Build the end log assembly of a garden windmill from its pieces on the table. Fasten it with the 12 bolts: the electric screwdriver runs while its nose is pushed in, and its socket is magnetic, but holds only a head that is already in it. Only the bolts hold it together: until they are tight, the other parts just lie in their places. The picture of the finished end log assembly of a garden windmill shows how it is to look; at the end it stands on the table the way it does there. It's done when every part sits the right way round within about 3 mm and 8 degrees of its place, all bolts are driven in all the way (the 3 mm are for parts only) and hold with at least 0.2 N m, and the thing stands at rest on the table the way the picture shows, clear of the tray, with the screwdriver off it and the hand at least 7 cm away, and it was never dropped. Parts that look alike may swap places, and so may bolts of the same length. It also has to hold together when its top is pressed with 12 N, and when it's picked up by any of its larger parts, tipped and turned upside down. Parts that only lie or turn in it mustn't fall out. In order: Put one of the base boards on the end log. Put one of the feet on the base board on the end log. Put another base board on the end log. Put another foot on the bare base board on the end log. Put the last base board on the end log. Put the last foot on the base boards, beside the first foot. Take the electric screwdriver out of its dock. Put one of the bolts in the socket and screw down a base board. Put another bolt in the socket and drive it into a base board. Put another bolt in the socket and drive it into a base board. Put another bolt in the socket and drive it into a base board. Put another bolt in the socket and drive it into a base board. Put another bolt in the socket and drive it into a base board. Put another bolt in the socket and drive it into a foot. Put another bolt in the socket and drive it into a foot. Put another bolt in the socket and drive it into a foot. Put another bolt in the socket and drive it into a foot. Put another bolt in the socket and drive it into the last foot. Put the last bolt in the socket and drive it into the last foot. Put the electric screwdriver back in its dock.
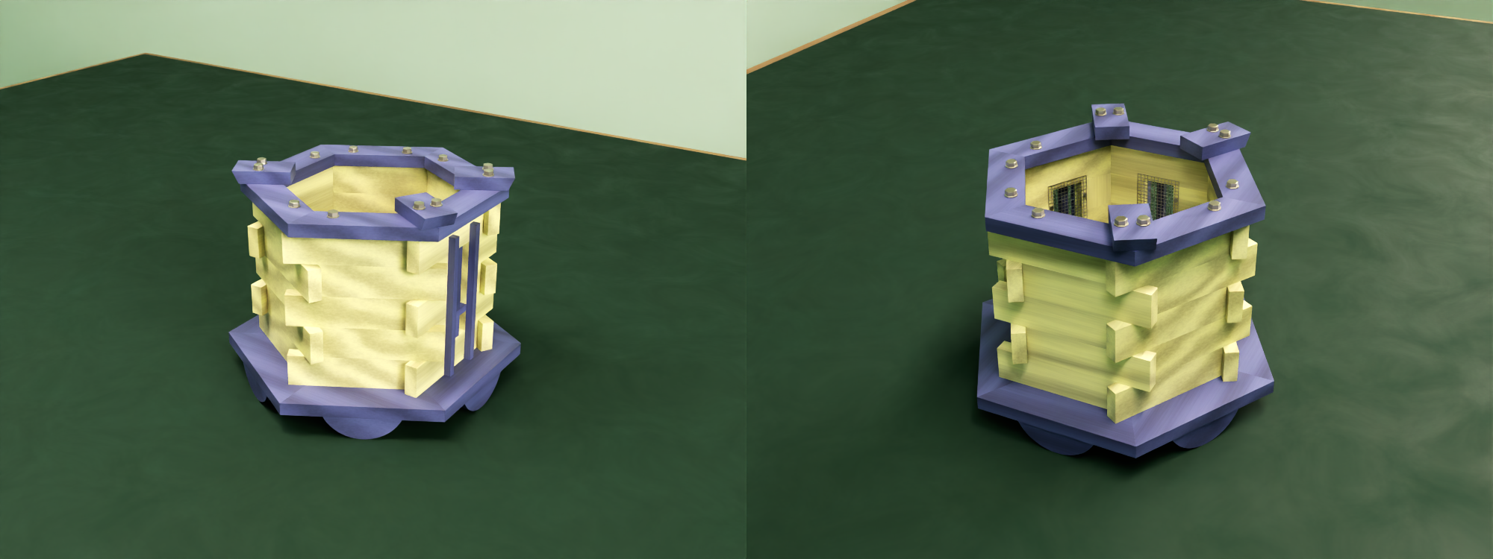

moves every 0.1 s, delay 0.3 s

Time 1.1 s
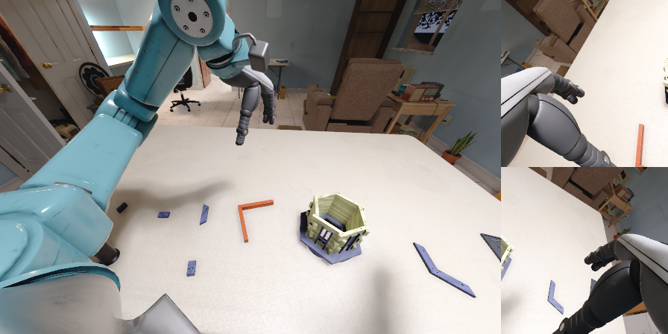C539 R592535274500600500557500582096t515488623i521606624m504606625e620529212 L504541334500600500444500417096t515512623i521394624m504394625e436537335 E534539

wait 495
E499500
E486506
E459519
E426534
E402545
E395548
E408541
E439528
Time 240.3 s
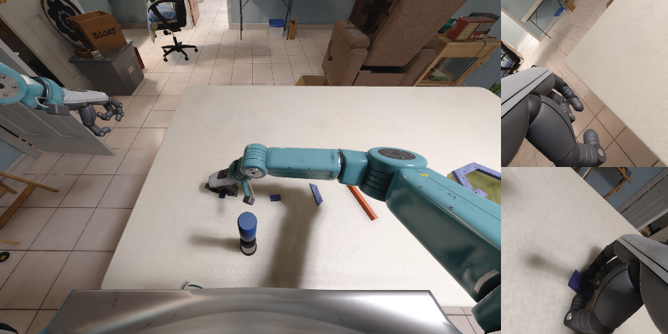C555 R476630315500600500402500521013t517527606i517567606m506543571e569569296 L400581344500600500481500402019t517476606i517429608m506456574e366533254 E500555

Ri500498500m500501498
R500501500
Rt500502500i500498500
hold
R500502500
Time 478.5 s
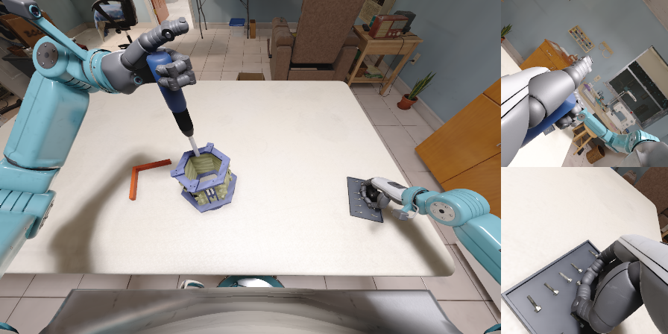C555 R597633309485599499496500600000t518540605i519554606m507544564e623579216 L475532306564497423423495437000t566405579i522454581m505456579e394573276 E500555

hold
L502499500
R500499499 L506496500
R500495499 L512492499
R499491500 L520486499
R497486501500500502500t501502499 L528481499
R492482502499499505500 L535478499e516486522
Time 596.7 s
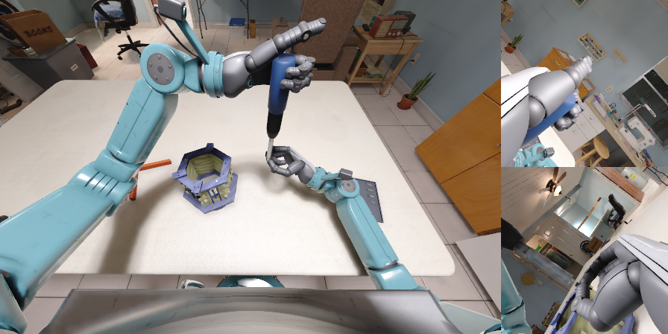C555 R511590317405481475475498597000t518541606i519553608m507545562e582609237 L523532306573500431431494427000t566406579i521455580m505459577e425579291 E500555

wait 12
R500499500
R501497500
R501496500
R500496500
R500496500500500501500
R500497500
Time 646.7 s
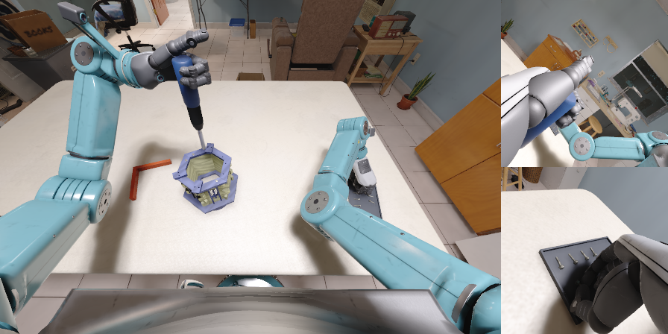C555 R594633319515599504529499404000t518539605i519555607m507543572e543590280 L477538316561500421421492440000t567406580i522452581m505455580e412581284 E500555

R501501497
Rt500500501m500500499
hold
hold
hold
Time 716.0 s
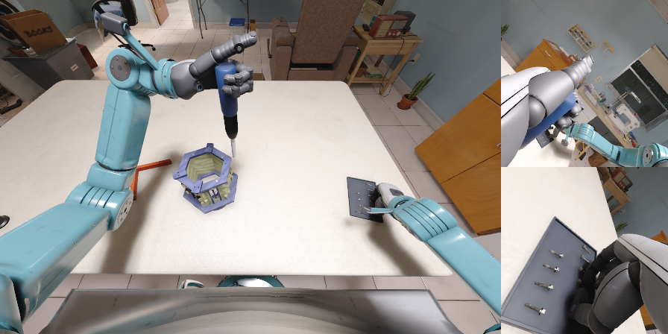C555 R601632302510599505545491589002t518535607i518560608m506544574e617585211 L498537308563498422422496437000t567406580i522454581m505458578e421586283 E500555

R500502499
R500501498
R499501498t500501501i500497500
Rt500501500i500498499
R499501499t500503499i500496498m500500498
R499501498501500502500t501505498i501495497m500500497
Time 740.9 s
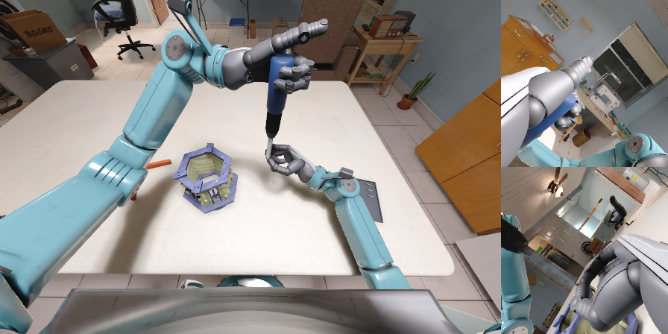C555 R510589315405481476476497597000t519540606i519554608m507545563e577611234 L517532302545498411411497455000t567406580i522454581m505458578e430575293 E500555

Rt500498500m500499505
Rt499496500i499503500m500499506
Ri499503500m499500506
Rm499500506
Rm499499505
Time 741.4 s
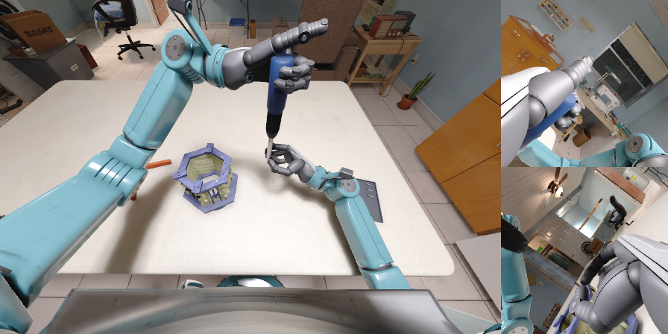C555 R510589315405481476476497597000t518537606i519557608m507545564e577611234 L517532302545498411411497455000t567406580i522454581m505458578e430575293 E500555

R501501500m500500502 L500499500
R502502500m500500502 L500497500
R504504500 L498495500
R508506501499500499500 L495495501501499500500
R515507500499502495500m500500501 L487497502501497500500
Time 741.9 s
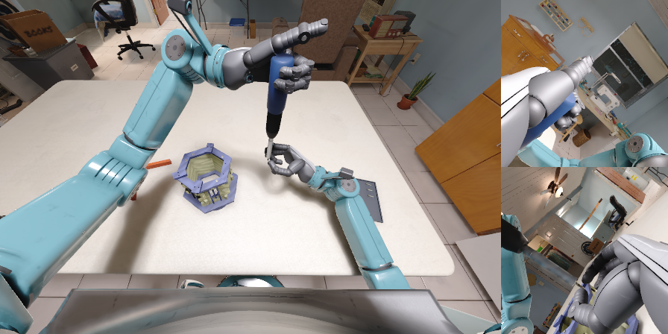C555 R510590315405481476476497597003t518534606i518561608m506544572e577611234 L517532302545498411411497455000t567406580i522454581m505458578e430575293 E500555

R525505499499504490500 L478500504501494500500
R535503496498506484500 L468505506501492501500e467505488
R544500494497507478500 L460510507501491501500
R550497493497508474500 L459513506500491501500
R553495494497509473500 L463514506500492500500
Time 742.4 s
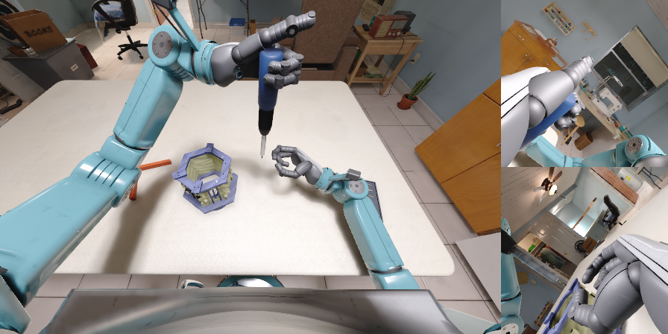C555 R517592315403488479479500598004t518534606i518561608m506544574e582610232 L512531303549499413413497451000t567406580i522454581m505458578e426576292 E500555

R554495496497509472500 L472513505501494500500
R552498497497509472500 L482512503501497501500
R550503496497510472500e533465489 L491509502501499501500
R548509494496510472500 L496506501
R545515494496509472500
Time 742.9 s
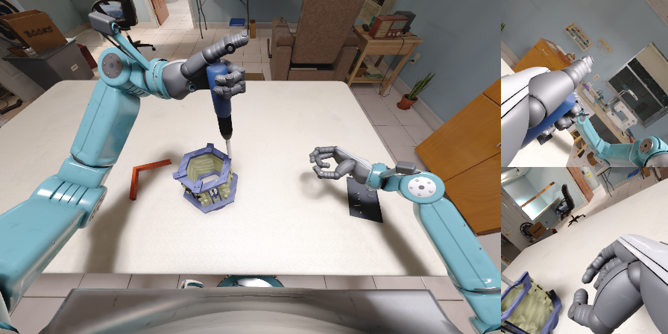C555 R546593313407537495500512599004t517534606i518561608m506544574e615589224 L492538307563499422422497438000t567406580i522454581m505458578e407581281 E500555

R542521495496509472500
R540526495496510472500 L501500500
R540529495496510472500
R540531495496509471500
R539532496496509471500
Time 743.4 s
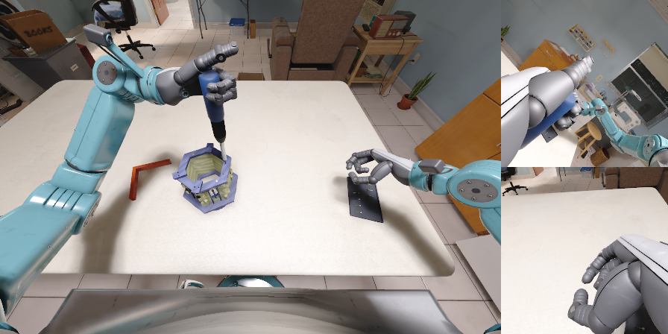C555 R572602311438578506525513596004t517534606i518561608m506544574e624576218 L490540307563499422422497437000t567406580i522454581m505458578e407582280 E500555

R538533496497510472500
R537533496497509473500
R532531496497508476500
R524527497497506481500
R516521498498504488500
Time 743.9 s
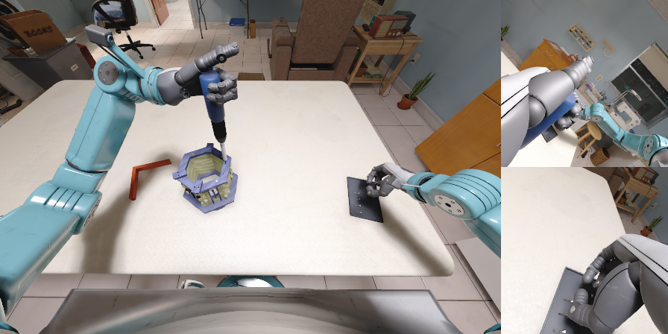C555 R594618309485599507545500589004t517534606i518561608m506544574e625576218 L491540307563499422422497437000t567406580i522454581m505458578e407582280 E500555

R509514499499502493500
R503508499499501497500
hold
hold
hold
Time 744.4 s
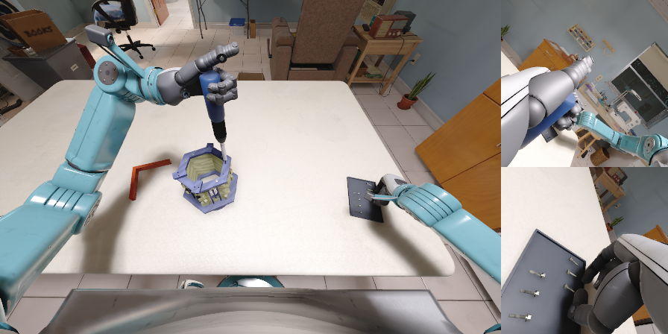C555 R605629307511599504551491586004t517534606i518561608m506544574e622580219 L491540307563499422422497437000t567406580i522454581m505458578e407582280 E500555

hold
hold
hold
hold
hold
hold
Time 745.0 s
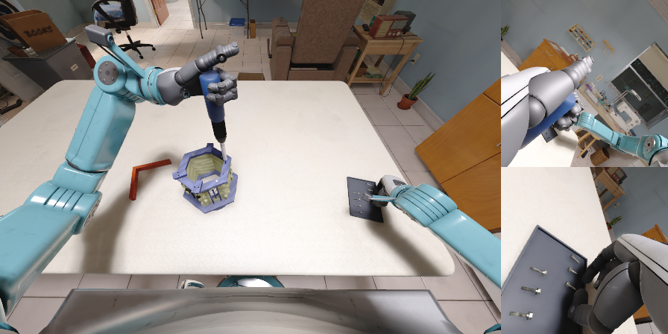C555 R605630307511599504551491586004t517534606i518561608m506544574e622580219 L491540307563499422422497437000t567406580i522454581m505458578e407582280 E500555

hold
hold
hold
hold
hold
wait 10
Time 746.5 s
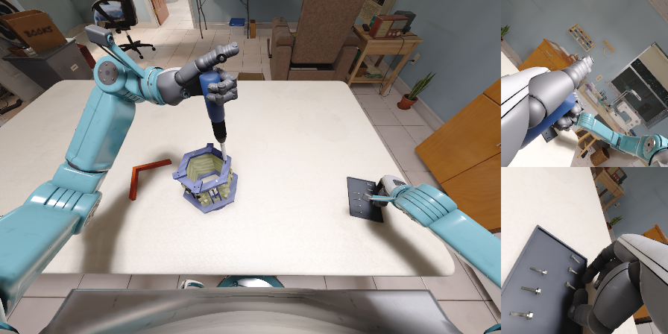C555 R605630307511599504551492586004t517534606i518561608m506544574e622580219 L491540307563499422422497437000t567406580i522454581m505458578e407582280 E500555

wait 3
L500501500
L499502499
L499502499
L500502500
L500502500
L500503500
L500503500
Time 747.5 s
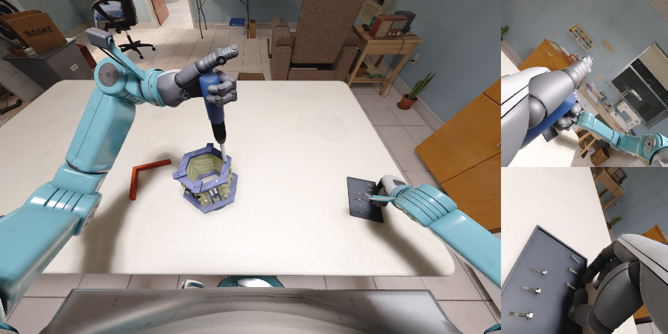C555 R605630307511599504551492586004t517534606i518561608m506544574e622580219 L490541307563499422422497437000t567406580i522454581m505458578e407582280 E500555

L500503500
L500502500
L500502499
L500502499
L500502500
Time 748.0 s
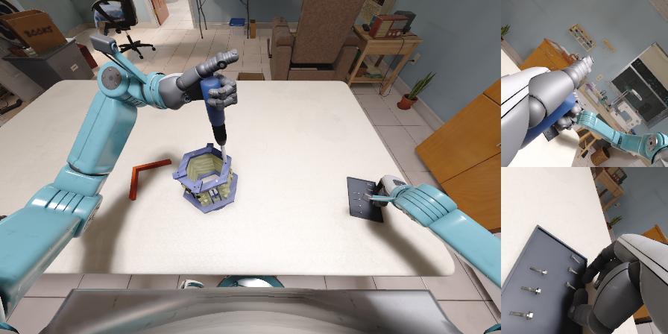C555 R605630307511599504551492586004t517534606i518561608m506544574e622580219 L490543307563499422422497437000t567406580i522454581m505458578e407583279 E500555

hold
L500499500
hold
hold
hold
hold
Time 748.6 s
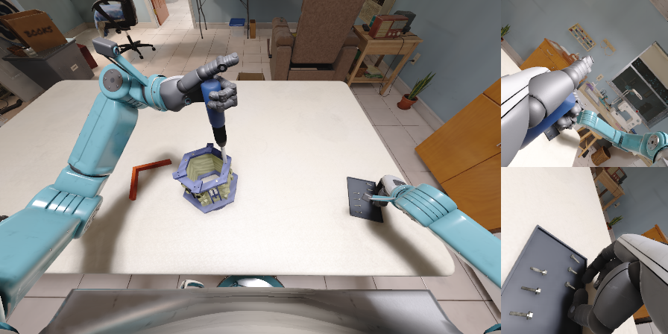C555 R605630307511599504551492586004t517534606i518561608m506544574e622580220 L490544307563499422422497437000t567406580i522454581m505458578e407583279 E500555

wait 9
L500500500i500500497m500500497
L500503500
L500506500i500500495m500500494
L500508500
L500507500
L500506500
L500506501
L500507501
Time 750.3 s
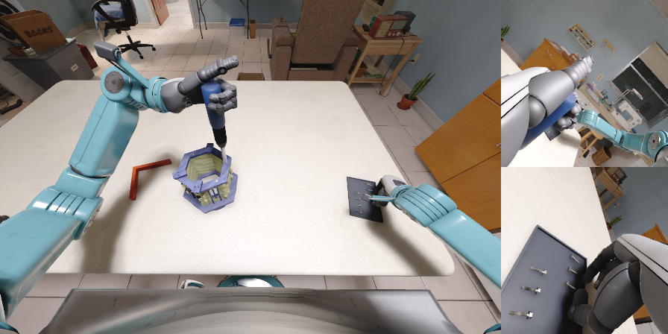C555 R605630307511599504551491586004t517534606i518561608m506544574e622580220 L490545307563500422422497437000t567406580i522454581m505459577e407584278 E500555

hold
L500507501
hold
L500508501
hold
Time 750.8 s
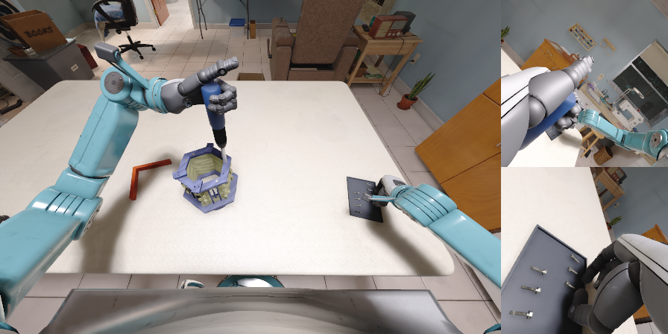C555 R605630308511599504551491586004t517534606i518561608m506544574e622580220 L490546307563502422422498437000t567406580i522454581m505459578e407584278 E500555

L500507502
L500507502
hold
L500508501
hold
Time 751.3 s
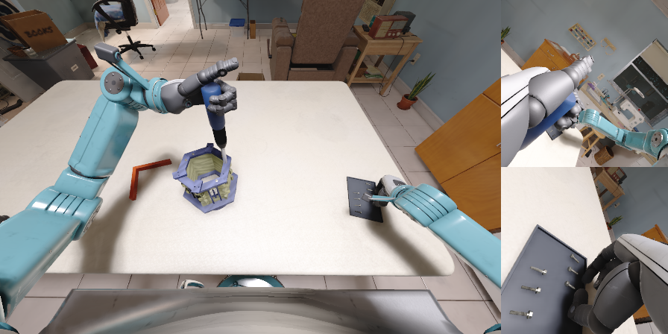C555 R605630308511599504551491586004t517534606i518561608m506544574e622580220 L490546307563502422422498437000t567406580i522454581m505459578e407584278 E500555

hold
hold
hold
hold
L500508502
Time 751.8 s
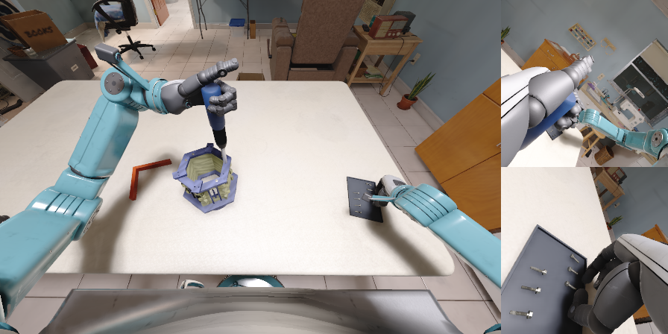C555 R605630308511599504551491586004t517534606i518561608m506544574e622580220 L490546307563502422422498437000t567406580i522454581m505459578e407584278 E500555

hold
hold
hold
hold
hold
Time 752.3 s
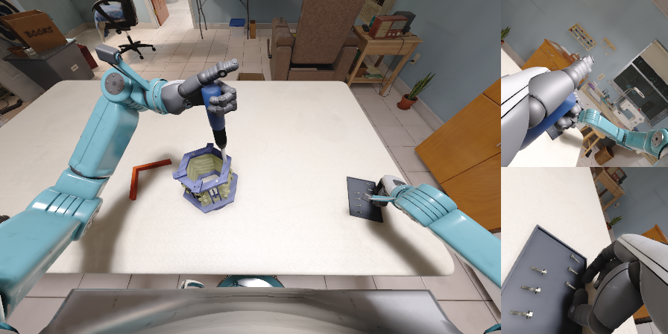C555 R605630308511599504551491586004t517534606i518561608m506544574e622580220 L490546307563502422422498437000t567406580i522454581m505459578e407584278 E500555

L500508501
hold
hold
hold
hold
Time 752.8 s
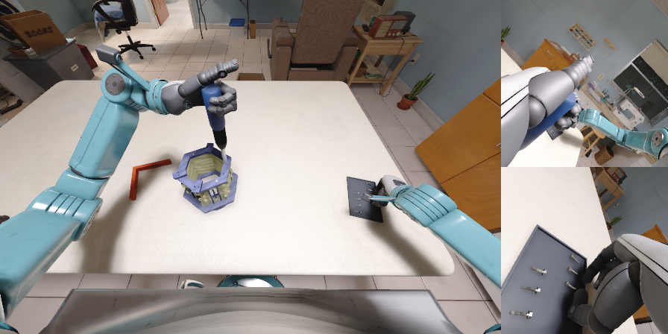C555 R605630307511599504551491586004t517534606i518561608m506544574e622580220 L490547307563502422422498437000t567406580i522454581m505459578e407584278 E500555

L501508502
hold
hold
hold
hold
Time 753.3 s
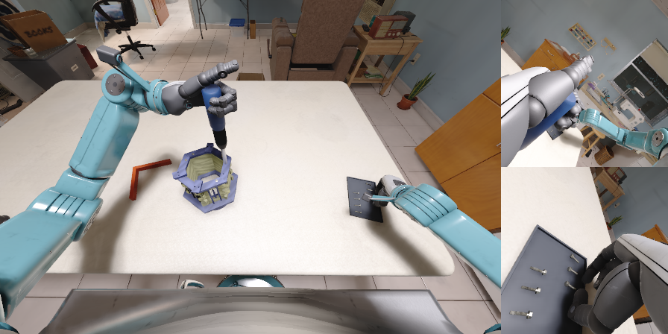C555 R605630307511599504551491586004t517534606i518561608m506544574e622580220 L490547307563502422422498437000t567406580i522454581m505459578e407584278 E500555

L500508501
hold
hold
L500508502
hold
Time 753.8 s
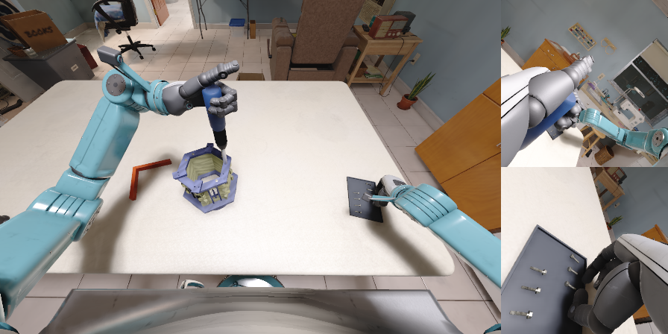C555 R605630307511599504551491586004t517534606i518561608m506544574e622580220 L490547307563502422422498437000t567406580i522454581m505459578e407584278 E500555

Li500501494
hold
hold
hold
hold
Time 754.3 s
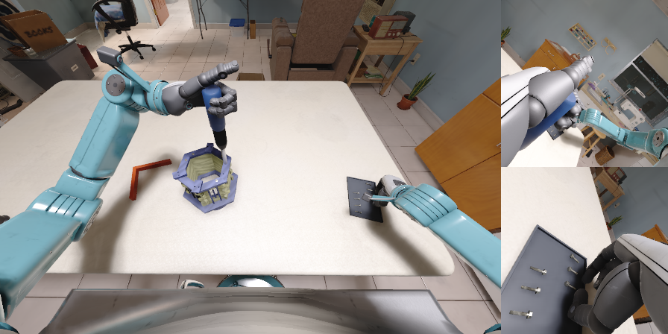C555 R605630308511599504551491586004t517534606i518561608m506544574e622580220 L490547307563502422422498437000t567406580i522454581m505459577e407584278 E500555

L500509502
L500508502
hold
hold
hold
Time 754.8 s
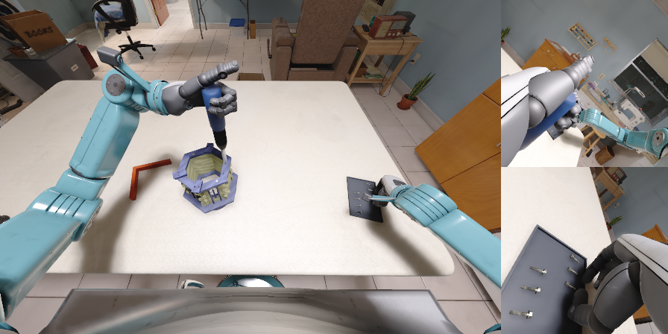C555 R605630308511599504551491586004t517534606i518561608m506544574e622580220 L490547307563503422422498437000t567406580i522454580m505459577e407584278 E500555

hold
hold
hold
hold
Le522521492
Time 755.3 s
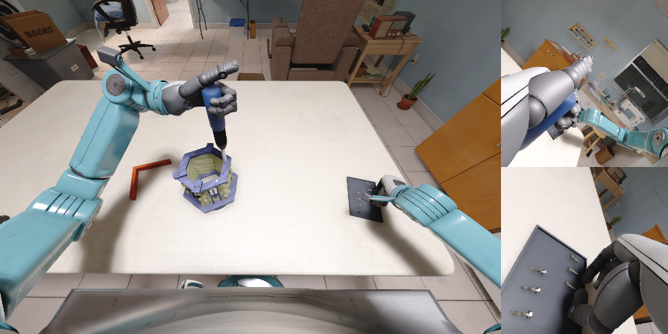C555 R605630308511599504551491586004t517534606i518561608m506544574e622580220 L490547307563503422422498437000t567406580i522454580m505459577e407584278 E500555

Le522521492
Le522521492
Le522521492
Le522521492
L500507501e522521493
L501503501
L505501502496499501500
L513501502497499506500
L523504501498500512500
L531508500499500516500
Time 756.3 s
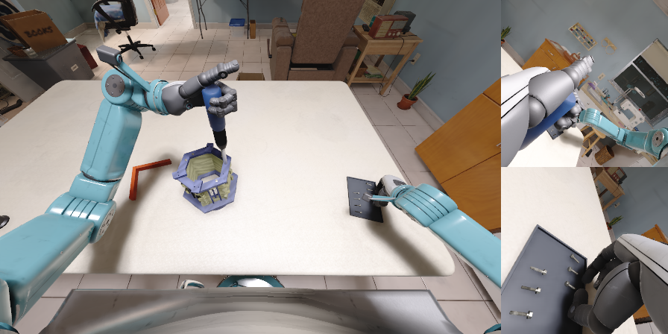C555 R606629310511599504550491586004t517534606i518561608m506544574e624580223 L492546309564502423423496436000t567406580i522454580m505459577e413587279 E500555

L533511500499500518500
L532513500499500519500
L527513500500499516500
L516509500500499509500
L505502500
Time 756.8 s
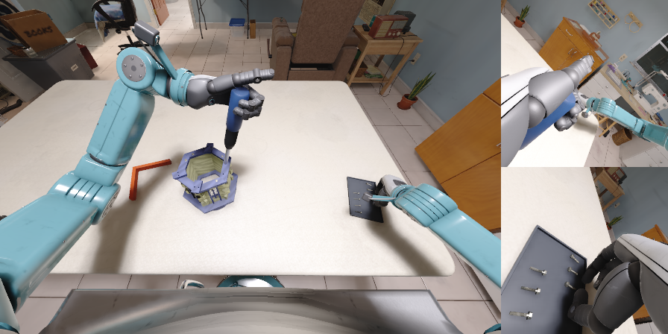C555 R606629310511599504550491586004t517534606i518561608m506544574e624580222 L506550309560519423427474437000t567406580i522455580m505459577e418578289 E500555

L500496500
L497490500500499497500
L493483500500499490500
L488481499500500484500
L485480499499500482500
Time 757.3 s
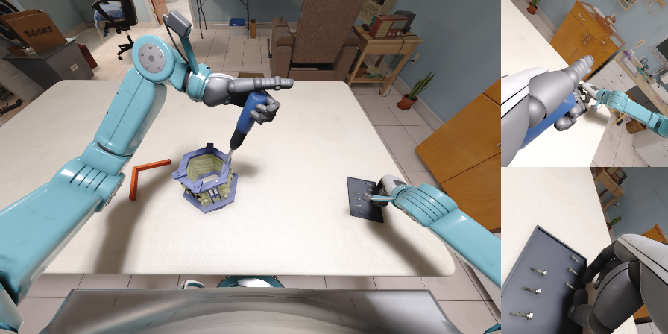C555 R606629310511599504550492586004t517534606i518561608m506544574e624580222 L510550308560523423429470436000t567406580i522455580m505459577e420575291 E500555

L486481501500500482500
L488482501500500484500
L491486500500501487500
L495492500
hold
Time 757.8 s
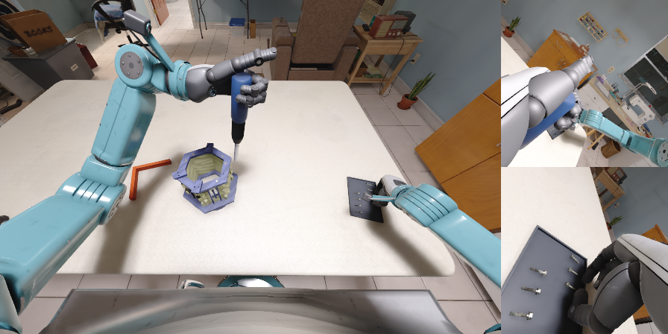C555 R606629310511599504550492586004t517534606i518561608m506544574e624580222 L504539309564503423424492436000t567406580i522455580m505459577e419583286 E500555

hold
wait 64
R499500500500499500500
R497500501500497500500
R495500501500495500500
R494500501500495500500
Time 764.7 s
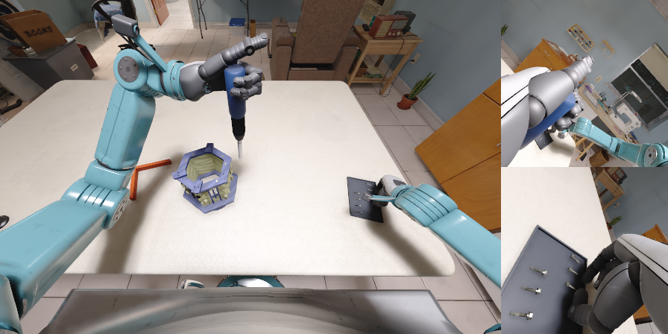C555 R606629310511599504550491586004t517534606i518561608m506544574e624580222 L502537309564499423423496436000t567406580i522455580m505459577e420584285 E500555

R496500500500497500500
R498500501
R499502501
R500504500
R500505500
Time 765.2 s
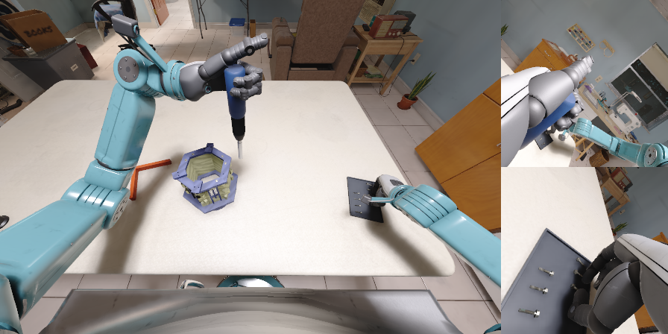C555 R604629310510599504544491589004t517534606i518561608m506544574e624579223 L502537309564499423423496436000t567406580i522455580m505459577e420584285 E500555

R500506500
R500504500
hold
hold
hold
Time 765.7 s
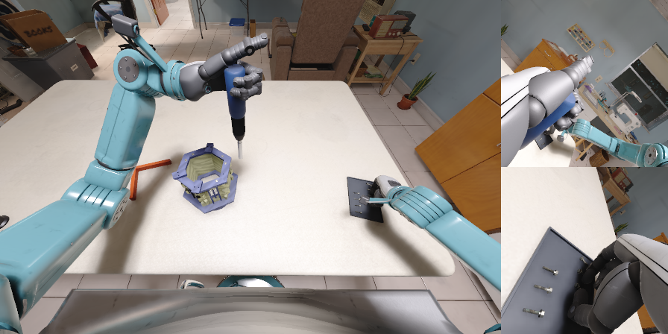C555 R603631311510599504544491589004t517534606i518561608m506544574e623580222 L502537309564499423423496436000t567406580i522455580m505459577e420584285 E500555

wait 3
R500501500
hold
R500502500
R500502499
hold
R499502498
